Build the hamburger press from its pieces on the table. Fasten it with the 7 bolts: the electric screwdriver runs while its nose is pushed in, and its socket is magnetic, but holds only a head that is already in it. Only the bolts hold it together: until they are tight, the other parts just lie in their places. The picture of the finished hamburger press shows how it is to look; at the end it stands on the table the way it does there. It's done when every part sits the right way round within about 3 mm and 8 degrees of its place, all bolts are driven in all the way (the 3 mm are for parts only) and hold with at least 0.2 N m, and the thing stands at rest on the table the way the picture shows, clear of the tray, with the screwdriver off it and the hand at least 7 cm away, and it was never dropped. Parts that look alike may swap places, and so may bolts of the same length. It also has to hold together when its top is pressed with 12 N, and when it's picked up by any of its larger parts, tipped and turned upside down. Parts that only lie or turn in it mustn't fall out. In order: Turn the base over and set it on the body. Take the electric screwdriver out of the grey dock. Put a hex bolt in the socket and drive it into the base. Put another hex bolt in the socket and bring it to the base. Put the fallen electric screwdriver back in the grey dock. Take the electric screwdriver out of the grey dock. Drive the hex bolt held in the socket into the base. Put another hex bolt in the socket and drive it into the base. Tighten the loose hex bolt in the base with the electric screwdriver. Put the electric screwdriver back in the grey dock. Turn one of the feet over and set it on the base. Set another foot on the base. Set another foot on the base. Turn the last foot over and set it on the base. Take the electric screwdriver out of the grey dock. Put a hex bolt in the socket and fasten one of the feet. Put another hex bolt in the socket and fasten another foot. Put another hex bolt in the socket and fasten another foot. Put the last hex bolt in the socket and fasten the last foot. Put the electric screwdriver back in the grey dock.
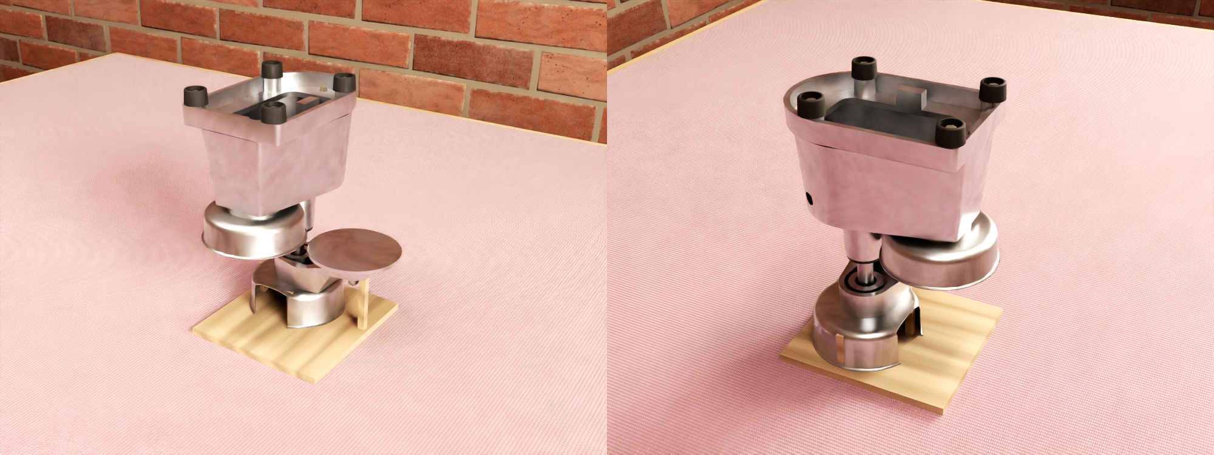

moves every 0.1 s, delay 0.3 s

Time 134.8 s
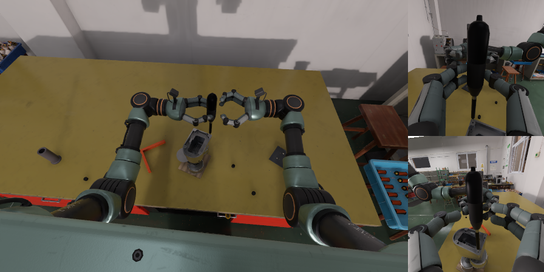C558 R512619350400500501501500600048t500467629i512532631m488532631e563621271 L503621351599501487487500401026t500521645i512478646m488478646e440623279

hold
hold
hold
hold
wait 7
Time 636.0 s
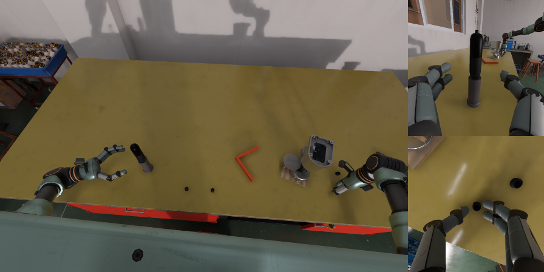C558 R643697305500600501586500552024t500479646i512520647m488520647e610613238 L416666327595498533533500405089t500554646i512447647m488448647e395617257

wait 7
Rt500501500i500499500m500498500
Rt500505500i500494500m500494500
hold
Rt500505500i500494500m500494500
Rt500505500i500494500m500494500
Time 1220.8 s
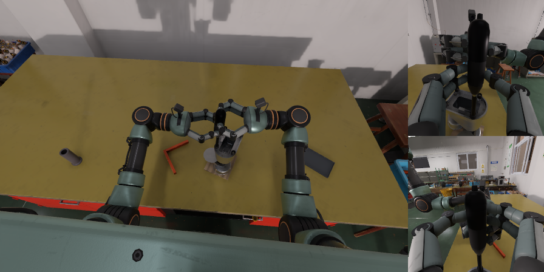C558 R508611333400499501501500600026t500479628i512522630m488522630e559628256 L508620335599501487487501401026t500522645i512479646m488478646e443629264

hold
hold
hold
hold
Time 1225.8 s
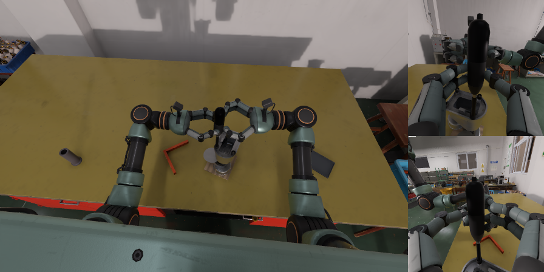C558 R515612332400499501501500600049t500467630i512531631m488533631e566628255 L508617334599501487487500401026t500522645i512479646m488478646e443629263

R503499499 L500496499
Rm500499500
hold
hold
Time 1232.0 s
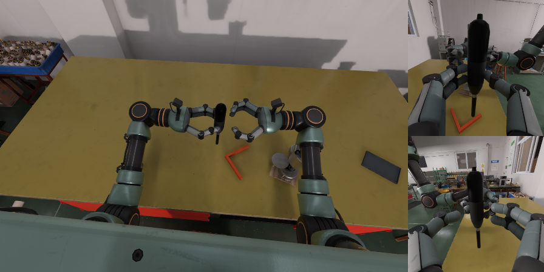C558 R519611332400499501501500600048t500467629i512532630m488532631e568627255 L508615334599501487487500401026t500522645i512479646m488478646e441629264

B500518500
hold
hold
hold
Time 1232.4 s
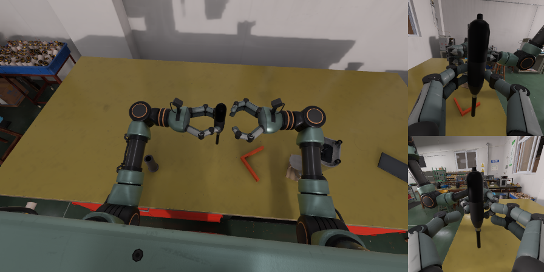C558 R519611332400499501501500600048t500467629i512532630m488532631e570627255 L509615334599501487487501401026t500522645i512479646m488478646e443629264

hold
hold
hold
hold
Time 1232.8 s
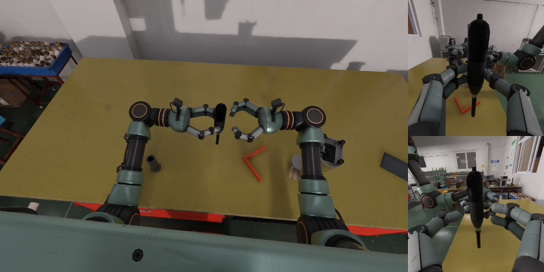C558 R519612332400499501501500600048t500467629i512532630m488532631e569627255 L508615334599501487487500401026t500522645i512479646m488478646e442629264

hold
hold
hold
hold
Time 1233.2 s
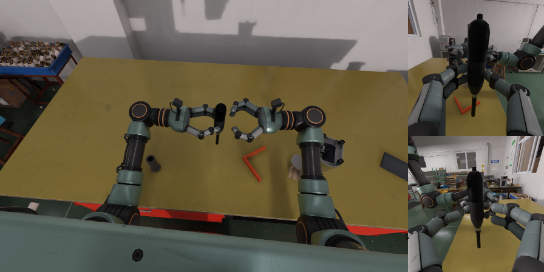C558 R519612332400499501501500600048t500467629i512532630m488532631e570627255 L508615334599501487487500401026t500522645i512479646m488478646e443629264

hold
L499499499
L495500498500499500500
L489502498500498500500
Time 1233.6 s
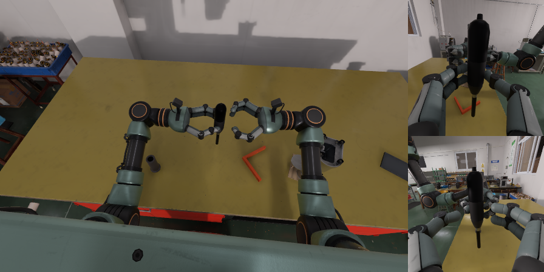C558 R519612332400499501501500600048t500467629i512532630m488532631e570627255 L508615334599501487487500401026t500522645i512479646m488478646e443629264

L479506498500496500500
L470509497500495500500
L460511497500493499500
L454512496500492499500
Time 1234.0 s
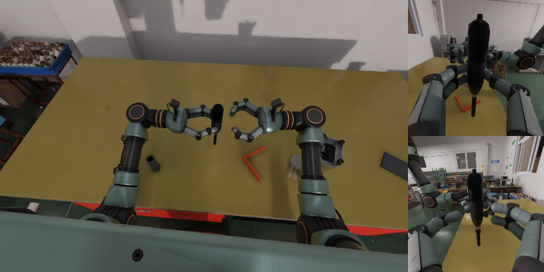C558 R519612332400499501501500600048t500467629i512532630m488532631e569627255 L504616334599502490490500401026t500522645i512479646m488478646e438630262

L451514496500491500500
L452514496500491500500
L453514496500492500500
L453514496500492499500
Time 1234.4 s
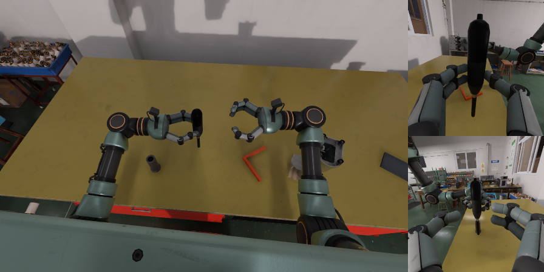C558 R519612332400499501501500600048t500467629i512532630m488532631e570627255 L486622334600501501501500400026t500522645i512479646m488478646e419628254

L452514497500491499500
L453513497500491500500
L453513497500491500500
L454514497500492500500
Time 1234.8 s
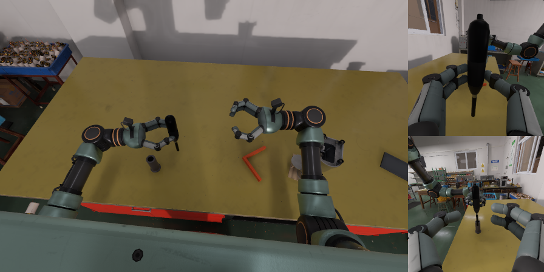C558 R519612332400499501501500600048t500467629i512532630m488532631e570627255 L466628333599501513513500401026t500522645i512479646m488478646e400621247

L458513497500493500500
L464510498500493500500
L474507498500495500500
L483504498500497500500
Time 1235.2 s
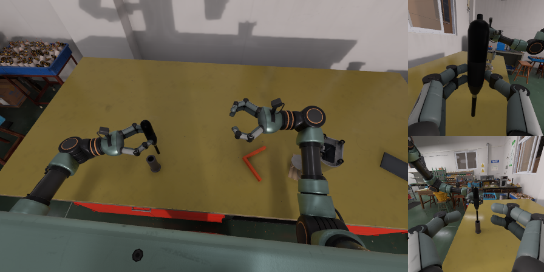C558 R519612332400499501501500600048t500467629i512532630m488532631e570627255 L447634333597501525525500403026t500522645i512479646m488478646e388612242

L493501498
L498499499
hold
hold
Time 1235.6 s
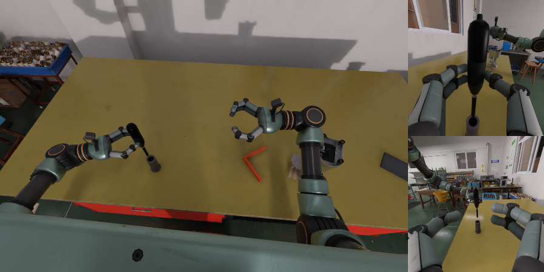C558 R519612333400499501501500600048t500467629i512532630m488532631e570627255 L438637333595501530530500405026t500522645i512479646m488478646e384609241

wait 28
L502501498
L504504498
L505509499
L505514499
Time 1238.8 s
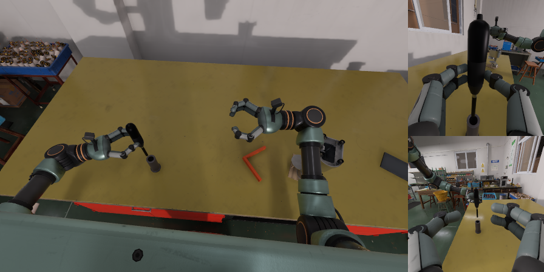C558 R519612333400499501501500600048t500467629i512532630m488532631e570627255 L438637333595501530530500405026t500522645i512479646m488478646e384609241

L504521498
L503525498
L502530498
L501532498
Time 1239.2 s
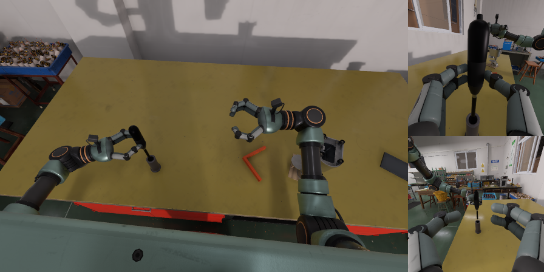C558 R519612333400499501501500600048t500467629i512532630m488532631e570627255 L440642333595501530530500405026t500522645i512479646m488478646e389613242

L501533498
L501531498
L501527499
L501521499
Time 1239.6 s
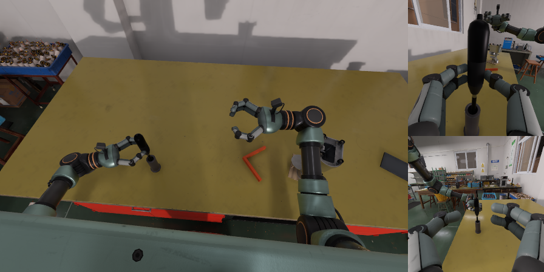C558 R519612333400499501501500600048t500467629i512532630m488532631e570627255 L440655332595501530530500405026t500522645i512479646m488478646e397619246

L501514500
L501508500
L501504499
L500502498t500478491
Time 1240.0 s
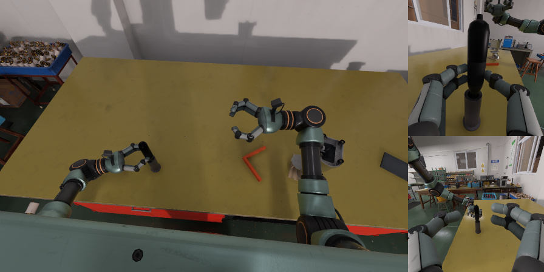C558 R519612332400499501501500600048t500467629i512532630m488532631e570627255 L440666332595501530530500405026t500522645i512479646m488478646e402622252

L500501498500500500500
hold
hold
hold
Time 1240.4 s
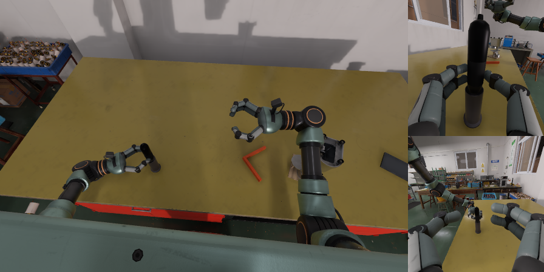C558 R519612332400499501501500600048t500467629i512532630m488532631e570627255 L440668333595501530530500405026t500521645i512479646m488478646e403622253

hold
Lt500488496i500511497m500510497
Lt500499500i500501500m500501500
Lt500501500i500499500m500499500
Lt500503500i500498500m500498500
L501499499t500504500i500497500m500497500
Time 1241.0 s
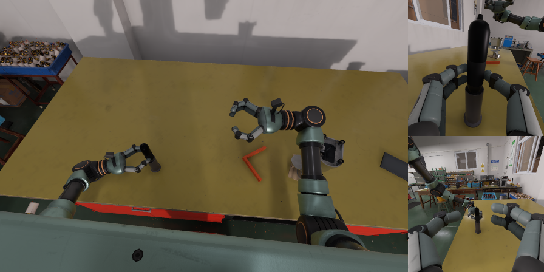C558 R519612332400499501501500600048t500467629i512532630m488532631e570627255 L440668333595501530530500405027t500522645i512478646m488478646e403622253

Lt500508500i500493500m500493500
Lt500514501i500486500m500485500
Lt500512500i500488500m500488500
hold
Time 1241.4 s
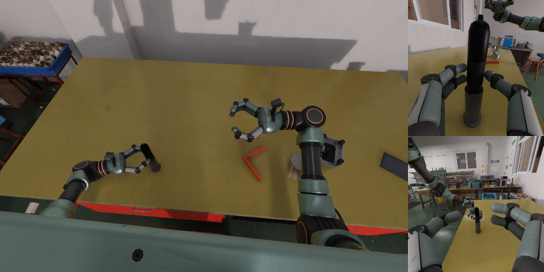C558 R519612332400499501501500600048t500467629i512532630m488532631e570627255 L440668333595501530530500405034t500525645i512475646m488474647e403622254

Lm500498500
hold
Lt500501500
hold
